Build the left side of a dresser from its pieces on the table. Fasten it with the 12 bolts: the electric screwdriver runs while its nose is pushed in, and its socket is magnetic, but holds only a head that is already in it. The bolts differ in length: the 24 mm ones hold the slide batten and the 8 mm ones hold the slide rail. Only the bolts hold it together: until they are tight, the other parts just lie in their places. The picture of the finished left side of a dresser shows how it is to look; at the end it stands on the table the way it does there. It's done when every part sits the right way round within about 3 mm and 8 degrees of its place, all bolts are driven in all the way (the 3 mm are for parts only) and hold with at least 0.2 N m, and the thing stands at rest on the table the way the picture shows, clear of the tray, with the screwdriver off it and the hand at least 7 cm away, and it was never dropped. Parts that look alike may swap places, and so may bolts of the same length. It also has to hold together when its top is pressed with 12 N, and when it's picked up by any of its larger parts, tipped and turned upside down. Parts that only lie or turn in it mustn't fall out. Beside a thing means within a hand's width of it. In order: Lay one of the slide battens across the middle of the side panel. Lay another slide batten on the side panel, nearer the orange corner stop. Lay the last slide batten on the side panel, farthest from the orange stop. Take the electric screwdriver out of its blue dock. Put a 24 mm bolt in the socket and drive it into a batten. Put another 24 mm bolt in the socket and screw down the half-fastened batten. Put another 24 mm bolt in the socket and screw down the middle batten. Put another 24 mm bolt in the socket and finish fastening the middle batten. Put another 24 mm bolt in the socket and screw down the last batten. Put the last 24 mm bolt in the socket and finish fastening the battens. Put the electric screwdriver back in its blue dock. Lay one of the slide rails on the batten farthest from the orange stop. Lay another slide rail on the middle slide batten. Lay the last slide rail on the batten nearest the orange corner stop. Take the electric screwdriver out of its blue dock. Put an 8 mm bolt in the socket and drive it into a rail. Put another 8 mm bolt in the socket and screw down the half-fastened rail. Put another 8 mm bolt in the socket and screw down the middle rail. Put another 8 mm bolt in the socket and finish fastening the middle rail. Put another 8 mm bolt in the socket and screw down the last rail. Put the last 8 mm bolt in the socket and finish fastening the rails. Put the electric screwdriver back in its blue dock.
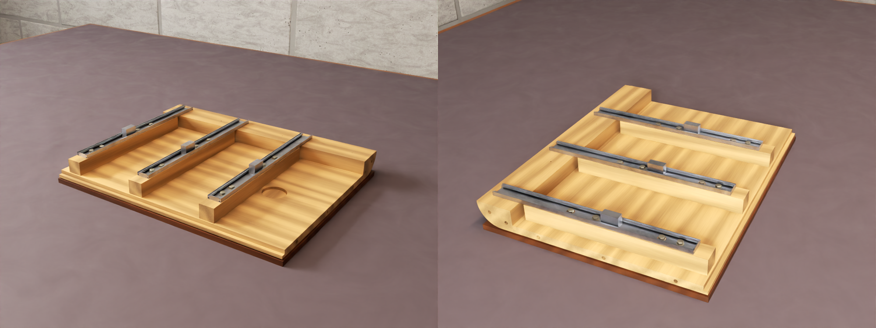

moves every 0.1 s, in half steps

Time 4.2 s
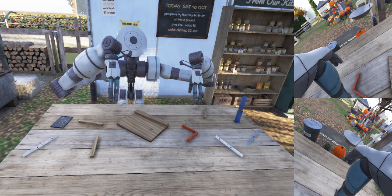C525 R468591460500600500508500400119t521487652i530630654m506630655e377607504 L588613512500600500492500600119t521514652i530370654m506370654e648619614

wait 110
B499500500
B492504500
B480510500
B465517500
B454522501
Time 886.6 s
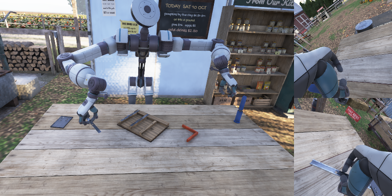C525 R426654481512598519425521438003t524540633i527571635m509556579e360583571 L657622538500600500443500582013t524465634i526418636m508445593e672552671

R577494524500460496500
R576496526500458496500
R576496526500458494500
R576494526500460494500e507498492
R577492524498460495500
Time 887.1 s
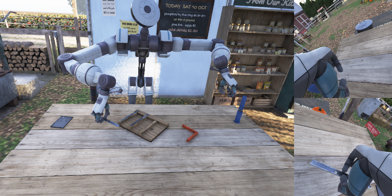C525 R445652488507597522453523415003t524540633i527571635m509556579e362584570 L657622538500600500443500582013t524465634i526418636m508445593e672552671

R579492523498460495500
R580498525500460496500 L500502500
R581496524498460495500e516502483
R578500525498460495500
R578504527496460494500
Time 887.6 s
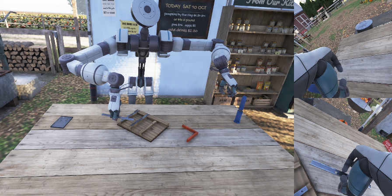C525 R465651494502598522487522403003t524540633i527571635m509556579e366585566 L657622538500600500443500582013t524465634i526418636m508445593e672553671

R576510526493460495500
R575514523493460495500
R578520525493460495500e524514484
R580522527491462496500
R579520529489462496500
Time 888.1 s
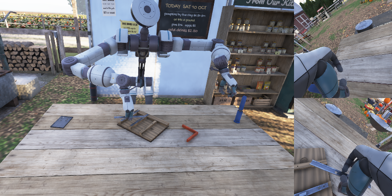C525 R483655500499599517519517403003t524540633i527571635m509556579e372589562 L657622538501600500443500582013t524465634i526418636m508445593e672552671

R576520530491460494500
R576516526491460494500e526514484
R578516527491462494500
R578514525491462496500
R578514525491460496500e534512479
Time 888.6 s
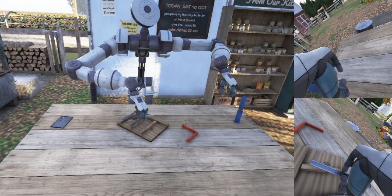C525 R505660508498600507555507417003t524540633i527571635m509556579e381594557 L657622538501600500443500582013t524465634i526418636m508445593e672552671

R576512526491462494500
R568512525491466494500
R552522521493474495500
R531536514497482497500e517514494
R514542508
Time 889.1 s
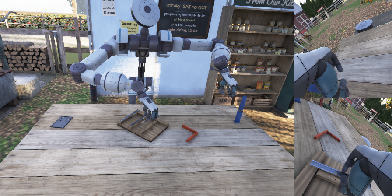C525 R520664513499600500575501433003t524540633i527571635m509556579e388597553 L657622538501600500443500582013t524465634i526418636m508445593e672553671

R504534501
R502520501498500499500
R500508500
hold
hold
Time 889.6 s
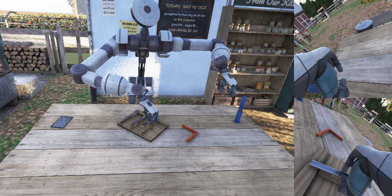C525 R521670514500600500576500435003t524540633i527571635m509556579e389600554 L657622538500600500443500582013t524465634i526418636m508445593e672553671

hold
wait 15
R500506500
R499516502502498501500
R499526502
R499526502
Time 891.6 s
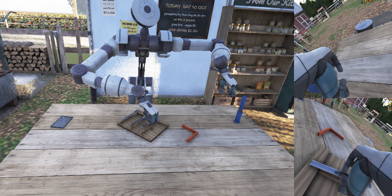C525 R521673514500600500577501436003t524540633i527571635m509556579e389601554 L657622538500600500443500582013t524465634i526418636m508445593e672553671

R499522502
R500516500
R500510500
hold
hold
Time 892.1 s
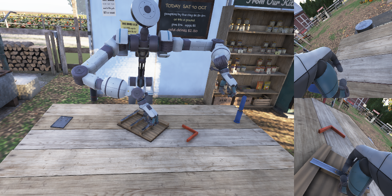C525 R521677514500600500577500436002t524540633i527571635m509556579e390603555 L657622538500600500443500582013t524465634i526418636m508445593e672553671

hold
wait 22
R500502500
hold
R498504499
R498504499
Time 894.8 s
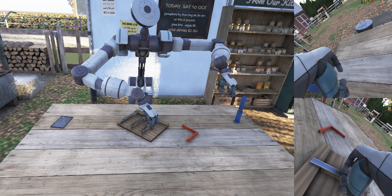C525 R521677514500600500577500436002t524540633i527571635m509556579e390603555 L657622538500600500443500582013t524465634i526418636m508445593e672553671

R498506499
R501508498
hold
R499510497
hold
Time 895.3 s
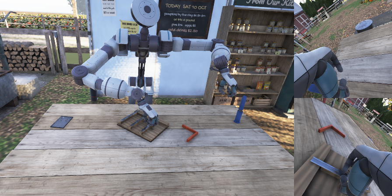C525 R521678514500600500577500436003t524540633i527571635m509556579e390603556 L657622538500600500443500582013t524465634i526418636m508445593e672553671

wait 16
Rt501504498i501497498
Rt499500500i500499500
Rt500499500i500501500
hold
Rt500498500i500502500
hold
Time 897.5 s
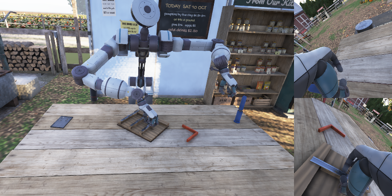C525 R521678514500600500577500436004t524539633i527572635m509556579e390603556 L657622538500600500443500582013t524465634i526418636m508445593e672553671

Rt500494501i499506500m500500501
R500502500501500498500t500493501i498510500m500499506
Rt500496500i499507500m500498509
Rt500501500m500498509
Rm499500507
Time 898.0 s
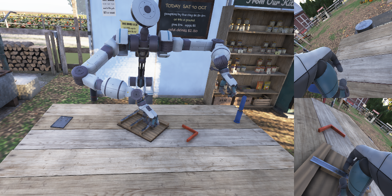C525 R521678514500600501577500436013t524534633i526581635m509554587e389604556 L657622538500600500443500582013t524465634i526418636m508445593e672553671

Rm499500505
R500496500
R502490501m500500502e500490494
R500484500
R499478497
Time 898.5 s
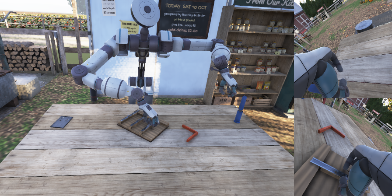C525 R521677514500600501577500436011t524535633i526581635m508554592e389602555 L657622538500600500443500582013t524465634i526418636m508445593e672553671

R492478488t500502500i500497500
R487484478t500504500i500495500
R480496470
R473502466t500503500i500495500
R472504467i500495500
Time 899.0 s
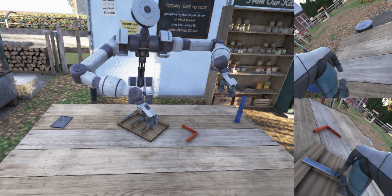C525 R518673509500600501577500436006t524539633i526577635m508554593e387599555 L657622538500600500443500582013t524465634i526418636m508445593e672553671

R477510476t500502500
R486512486t500503500i500495500
R495512496t500504500i500495500
R498508499t500504500i500495500
R500510500t500504500i500495500
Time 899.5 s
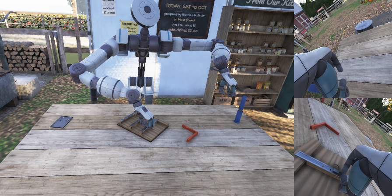C525 R514676505500600501577500436000t524543634i527569636m508554593e386599556 L657622538500600500443500582013t524465634i526418636m508445593e672553671

R501508498t500504500i500496500
R502508501t500505500
Rt500505499i500499500
R499506502t500505499
Rt501502498i501498499
Rt501504497i501495498m500500497
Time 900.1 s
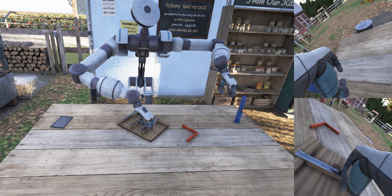C525 R514677504501600501577500436000t524549633i528565635m508554593e386599556 L657622538500600500443500582013t524465634i526418636m508445593e672553671

Rt501507496i501492496m500499496
Ri501493497
R500504500m500500496
R503502499m500500496
R505502498m500500496e507494494
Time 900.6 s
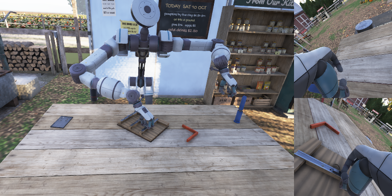C525 R514677504501600501577500436000t524549633i528563634m508554586e386600556 L657622538501600500443500582013t524465634i526418636m508445593e672553671

Rm500500496
R500502500m500500496
R493504506m500500496
R488502508m500501497
Rm500501498
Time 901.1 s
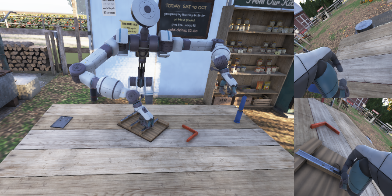C525 R513677505501600501577500436000t524549633i528563634m508554580e386599556 L657622538500600500443500582013t524465634i526418636m508445593e672552671

R497504501m500501498
R507504499m500501498
R512502498
hold
R503502499
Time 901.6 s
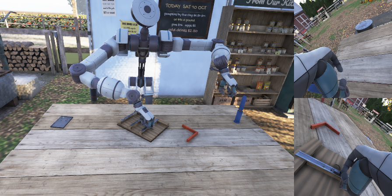C525 R515677505501600501577500436000t524549633i528563634m508555578e387599555 L657622538500600500443500582013t524465634i526418636m508445593e672553671

R492502499
R486502499
R488502497
hold
R504502495
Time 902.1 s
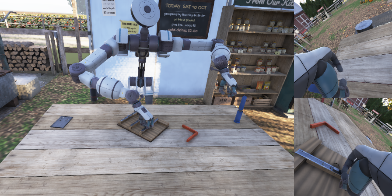C525 R513677504501600501577500436000t524549633i528563634m508555578e385599556 L657622538500600500443500582013t524465634i526418636m508445593e672552671

R509500495
hold
hold
R500500504
R499500508
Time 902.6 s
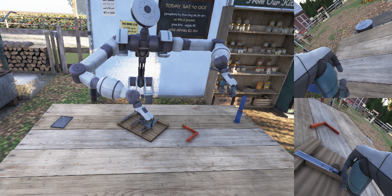C525 R514677504500600501577500436000t524549633i528563634m508555578e386599555 L657622538500600500443500582013t524465634i526418636m508445593e672553671

hold
hold
R501500498
R501500496
hold
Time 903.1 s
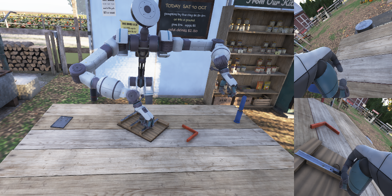C525 R514677504500600501577500436000t524549633i528563634m508555578e386599556 L657622538500600500443500582013t524465634i526418636m508445593e672553671

hold
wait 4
R500490500
R500476500
R491464494t501504498i500498498m500500502
R481460488t501496499i499507500m500499507e484468496
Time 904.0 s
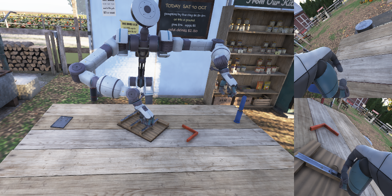C525 R514673504501600501577500436000t524549633i528564634m508555579e385597555 L657622538500600500443500582013t524465634i526418636m508445593e672552671

R471458482t501488502i498516501m500498510
R467462480t501486501i498516501m500499507
R472470484t500489501
R479480487i499505500m500501506
R488488491
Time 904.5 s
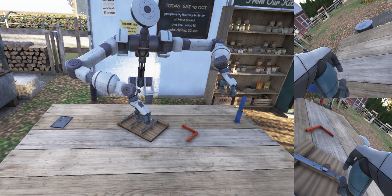C525 R507664500501600500577500436012t524535633i526581635m508554589e380590556 L657622538500600500443500582013t524465634i526418636m508445593e672553671

hold
hold
hold
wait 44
Lt500504505i499494507m500500506
Lt500518516i501478517m499495527
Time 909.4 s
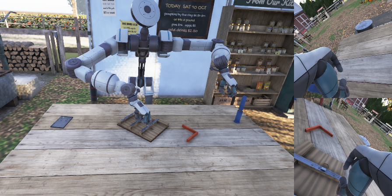C525 R506663499500600501577500436013t524535633i526582635m508555593e380590556 L657622538500600500443500582014t524466634i526417637m508446594e672553671

Lt500532519i504462518m499468552
Lt499538514i507461510m500438554
Lt500529504i506478502m502430533
Lt498517499i505493500m502459510
Lt498509498i503496499m501479500
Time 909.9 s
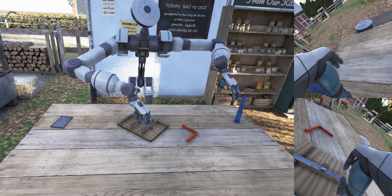C525 R506663499500600501577500436013t524535633i526582635m508555593e380590556 L657622538500600500443500582109t524508654i532374655m508382655e672553671

hold
hold
hold
hold
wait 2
R493498501500502500500 L506498502t500492502i500503501m500502500
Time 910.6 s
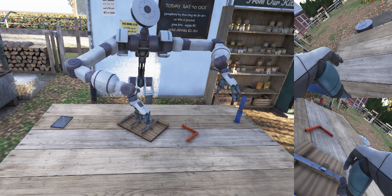C525 R506663499500600501577500436013t524535633i526582635m508555593e380590556 L657622538500600500443500582119t522514652i534370654m509370655e672553671

R482492502500508500500 L517496505502502501500t500488502i500507501m500506500
R464484503500512500500 L534492511504504501500t500486501i500510501m500509500
R447474503500518500500 L547486517504504500500t499488500i500510500m500511500
R431464500500522500500e452476535 L560482522505506498500t499490500i500510500m500511500e497502529
R419456502500526500500 L574482525505508498500t500491500i500510500m500511500
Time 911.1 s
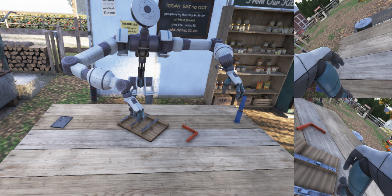C525 R496659500501600501568500427013t524535633i526582635m508555593e372587562 L666620541501600503445498584093t521497653i534384655m509383655e672552676

R413452502499528502500 L585480530505508498500t500490500i500510500m500511500
R411456508501530503500 L587478535507508499500t500489500i500511500m500511500
R412456506502530501500e444468549 L588472537508508497500t500490500i500511500m500511500
R408456504500530500500 L588470537508508497500t500491500i500511500m500511500
R405454501499530502500 L587474535507508499500t500501500i500500499m500501500
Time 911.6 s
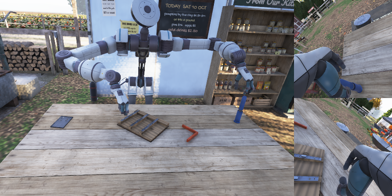C525 R470645500501600500544500410013t524535633i526582635m508555593e357580575 L691613552503600509453493588059t521481654i534402655m509401655e670551684

R402454504501532503500 L583476531507508499500t500496499i500502499m500503499
R403454505502532501500e454462555 L573480527505506498500t501490499i499505500m500505499e498504510
R408452504502530501500 L561484524505504498500t501485498i499508500m500509498
R411450503502530501500 L548486519503504497500t501487499i499508500m500508499
R410452505501530503500 L533492515t499505501i501500500m500500501
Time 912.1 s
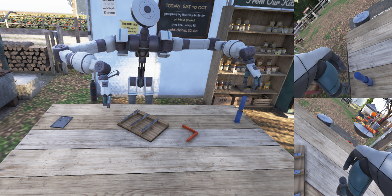C525 R448634501501600500521500402013t524535633i526582635m508555593e345571589 L706609558505599513457490590041t522469652i533408654m509408653e670551686

R409456507499530502500 L520494508503502499500
R412460504499530502500
R422464501502526501500e479470543 Lt500504500i500499500
R437470501502520501500 Le499502502
R452476502499516502500e488482525 L500500500
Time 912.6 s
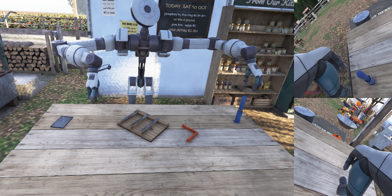C525 R428624502501600500497500400013t524535633i526582635m508555593e338564602 L709607559505599514457490590052t521478653i534406654m509406655e670550686

R468490505501512503500
R480486501499508502500
R490500503
hold
hold
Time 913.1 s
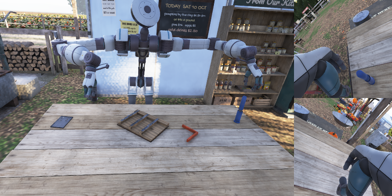C525 R422622502500600500491500400013t524535633i526582635m508555593e336563604 L709608559505599514457489590052t521478653i534406654m509406655e670551686

hold
hold
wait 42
L496508494
L488520487
L480534479
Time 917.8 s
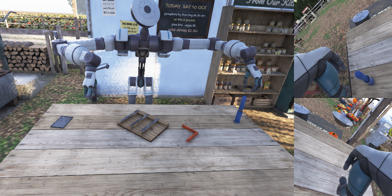C525 R422622503500600500491500400013t524535633i526582635m508555593e336563604 L707610558505599514457489590052t521478653i534406654m509406655e670551685

L474544473499500502500
L474554473
L479562477499500502500
L487566484
L493564491
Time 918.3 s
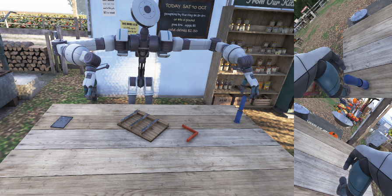C525 R422622502500600500491500400013t524535633i526582635m508555593e337563604 L702625552504599514458489590052t521478653i534406654m509406655e671551680

L499564497
L500562500
L499562502e501510492
Re500500500 L497558501
L497548501
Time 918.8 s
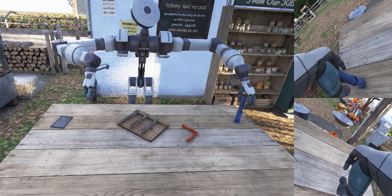C525 R423623503500600501491501400013t524535633i526582635m508555593e336564604 L702640552504599515457488590052t521478653i534406654m509406655e672552677

L499528497
L497522501
hold
hold
L500500500
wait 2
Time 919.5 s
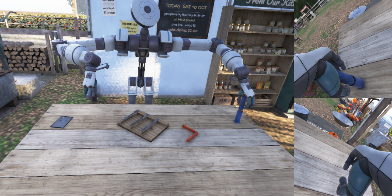C525 R423622502500600500491500400013t524535633i526582635m508555593e336563604 L702644551504599514458489590052t521478653i534406654m509406655e672552676

hold
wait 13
L500506500
L501520498
L501528498
L500530500498500499500
